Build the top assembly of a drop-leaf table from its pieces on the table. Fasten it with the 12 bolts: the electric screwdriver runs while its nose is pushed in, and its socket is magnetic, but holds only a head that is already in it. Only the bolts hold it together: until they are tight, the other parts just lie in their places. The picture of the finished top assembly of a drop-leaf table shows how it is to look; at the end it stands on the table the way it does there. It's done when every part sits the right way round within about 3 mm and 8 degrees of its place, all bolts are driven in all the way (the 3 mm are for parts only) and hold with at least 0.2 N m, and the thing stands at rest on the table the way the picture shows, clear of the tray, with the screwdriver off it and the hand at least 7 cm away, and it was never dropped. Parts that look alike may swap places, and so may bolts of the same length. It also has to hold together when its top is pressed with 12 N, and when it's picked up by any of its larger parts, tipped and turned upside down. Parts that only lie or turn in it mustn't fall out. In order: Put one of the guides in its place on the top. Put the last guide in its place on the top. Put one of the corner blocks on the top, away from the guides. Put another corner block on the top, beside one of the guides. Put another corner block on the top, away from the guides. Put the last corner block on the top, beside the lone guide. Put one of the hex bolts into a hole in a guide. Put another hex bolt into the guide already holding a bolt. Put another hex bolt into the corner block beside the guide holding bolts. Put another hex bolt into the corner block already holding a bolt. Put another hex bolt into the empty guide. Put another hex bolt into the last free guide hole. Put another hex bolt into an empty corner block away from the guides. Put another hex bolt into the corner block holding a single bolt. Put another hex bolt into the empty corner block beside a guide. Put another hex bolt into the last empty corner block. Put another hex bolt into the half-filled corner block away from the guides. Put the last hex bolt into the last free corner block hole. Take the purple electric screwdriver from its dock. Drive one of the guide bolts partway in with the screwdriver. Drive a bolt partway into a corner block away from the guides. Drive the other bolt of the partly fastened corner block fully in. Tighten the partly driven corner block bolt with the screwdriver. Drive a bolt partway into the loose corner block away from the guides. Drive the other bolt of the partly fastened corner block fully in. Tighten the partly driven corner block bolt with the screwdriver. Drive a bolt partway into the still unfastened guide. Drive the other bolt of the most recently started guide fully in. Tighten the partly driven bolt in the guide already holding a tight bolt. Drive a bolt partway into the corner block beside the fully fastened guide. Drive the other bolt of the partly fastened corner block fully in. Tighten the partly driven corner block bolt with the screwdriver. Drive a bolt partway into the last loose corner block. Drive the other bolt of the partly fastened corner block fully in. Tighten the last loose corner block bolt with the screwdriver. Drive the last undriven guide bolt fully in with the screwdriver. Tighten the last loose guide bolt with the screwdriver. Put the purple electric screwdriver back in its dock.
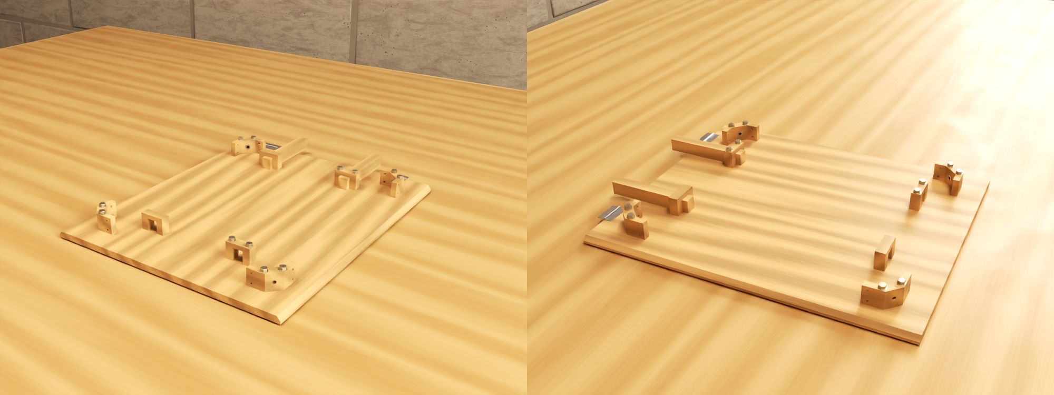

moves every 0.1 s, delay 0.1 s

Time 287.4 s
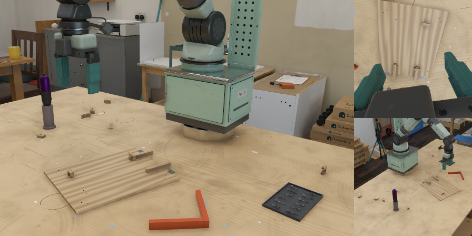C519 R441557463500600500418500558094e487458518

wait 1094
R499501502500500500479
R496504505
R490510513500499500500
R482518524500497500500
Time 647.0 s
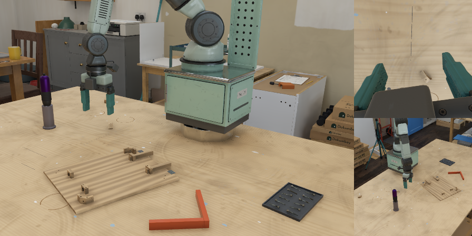C519 R435598549500600500408500539088e461462558

R493501557500504500500
R493500555501503500500
R493500555501504500500
R493500556500504500500
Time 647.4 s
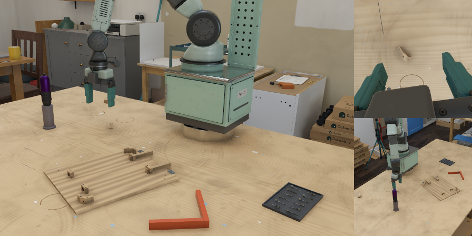C519 R432598572500600500410500544088e460463575

R494500556500504500500
R493500556500503500500
R493500555500503500500
R493502557501504500500
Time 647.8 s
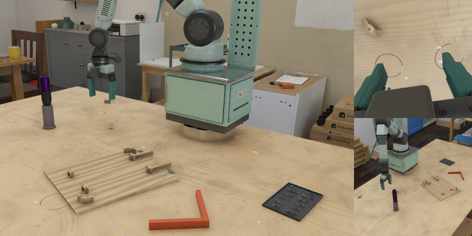C519 R430598595500600500413500549088e463465592

R493503555501504500500
R493504556500504500500
R494505556500504500500
R494507557500504500500
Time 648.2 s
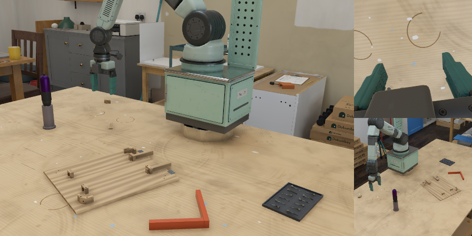C519 R427599618500600500415500553088e466470607

R493509554500503500500
R493514555501503500500
R494519549501503501500
R496522536500503501500
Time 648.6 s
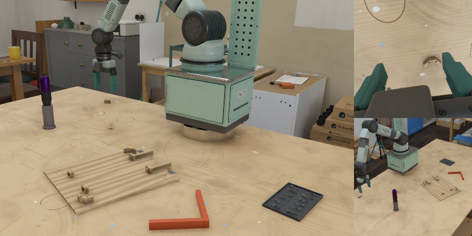C519 R425603641501600500418501557088e469479620

R497522524500503500500
R498518512
R499511505
hold
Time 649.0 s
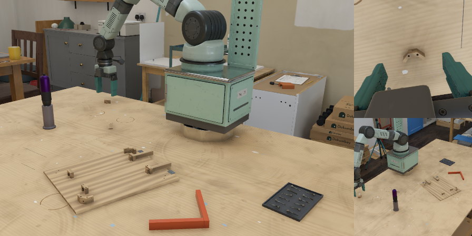C519 R424612652501600500420501560088e468490627

hold
hold
hold
hold
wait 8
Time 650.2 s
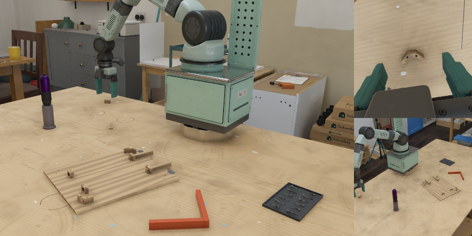C519 R423613652500600500420500560088e468491627

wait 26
R500503499500500500493
R501509499
R501514499
R501518500500500500493
R500516500500500500493
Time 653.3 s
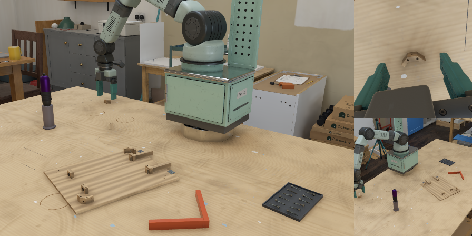C519 R424616652500600500420500560081e467493628

R499512501500500500493
R499506500500500500493
R500503500500500500493
R501501500500500500493
